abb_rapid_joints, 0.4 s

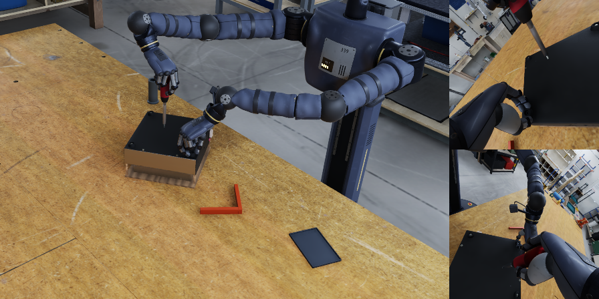R joints 88 35 -59 42 101 -107 -83, 625 -310 300, 0 -6 -100, -11 99 -6, 21, tips 15 29 124, 23 65 125, 6 65 125, -10 43 56, -22 42 51. L joints 78 -8 -86 53 58 -55 33, 633 -172 133, 0 0 -100, -83 56 1, 14, tips 14 -30 124, 24 -59 125, 6 -60 125, -10 -43 56, -22 -42 51. Torso joints 674. Base. Camera 1729 898 1152, -64 -54 -55, -68 73 6
T_ROB_R: MoveAbsJ [87.7,34.5,-58.7,42.1,100.9,-106.8,-82.5], vmax, fine, tool0;
T_ROB_R: g_MoveTo 21.5;
T_ROB_R: Set_thumb [15.3,28.5,124.4];
T_ROB_R: Set_index [23.3,64.5,124.5];
T_ROB_R: Set_middle [5.9,65.5,124.6];
T_ROB_R: Set_ring [-9.8,43.3,55.8];
T_ROB_R: Set_little [-21.6,41.5,51.2];
T_ROB_L: MoveAbsJ [78.0,-8.1,-86.0,52.8,57.7,-55.1,33.4], vmax, fine, tool0;
T_ROB_L: g_MoveTo 14.2;
T_ROB_L: Set_thumb [14.4,-30.1,124.5];
T_ROB_L: Set_index [24.1,-58.9,125.3];
T_ROB_L: Set_middle [6.0,-59.6,125.5];
T_ROB_L: Set_ring [-9.7,-42.9,55.8];
T_ROB_L: Set_little [-21.7,-42.1,50.9];
Set_torso [674.1];
Set_base [0.0,0.0,0.0];

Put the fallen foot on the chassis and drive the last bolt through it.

T_ROB_R: MoveAbsJ [87.7,34.7,-58.6,42.4,101.0,-106.8,-82.3], vmax, fine, tool0;
T_ROB_R: g_MoveTo 6.7;
T_ROB_R: Set_thumb [16.9,47.4,119.1];
T_ROB_R: Set_index [21.9,54.6,121.5];
T_ROB_R: Set_middle [6.4,57.4,121.6];
T_ROB_R: Set_ring [-9.8,43.5,55.5];
T_ROB_R: Set_little [-21.3,41.6,51.6];
T_ROB_L: MoveAbsJ [77.8,-8.1,-86.1,52.8,57.6,-55.0,33.5], vmax, fine, tool0;
T_ROB_L: g_MoveTo 0.1;
T_ROB_L: Set_thumb [15.0,-40.2,121.2];
T_ROB_L: Set_index [22.8,-53.9,124.2];
T_ROB_L: Set_middle [6.4,-55.1,123.0];
T_ROB_L: Set_ring [-9.8,-43.2,55.7];
T_ROB_L: Set_little [-21.2,-41.7,51.2];
